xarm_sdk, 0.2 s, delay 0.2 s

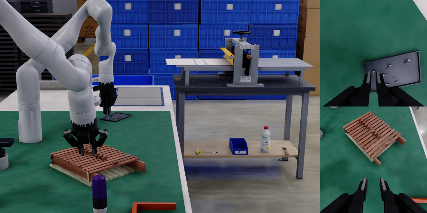R 389 -288 171, 0 50 -86, 100 0 0, 28. L 364 663 51, 1 0 -100, 69 72 1, 10. Camera 585 -1731 669, 2 97 -24, 100 -2 0
right.set_servo_cartesian([389.4, -287.6, 171.4, -180.0, -30.2, 90.0])
right.set_gripper_position(280)
left.set_servo_cartesian([364.3, 662.8, 51.3, 179.7, 0.2, 136.2])
left.set_gripper_position(103)

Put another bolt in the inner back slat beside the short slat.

right.set_servo_cartesian([389.3, -287.7, 171.4, -180.0, -30.2, 90.0])
left.set_servo_cartesian([361.0, 668.0, 32.4, 179.8, 0.2, 136.2])
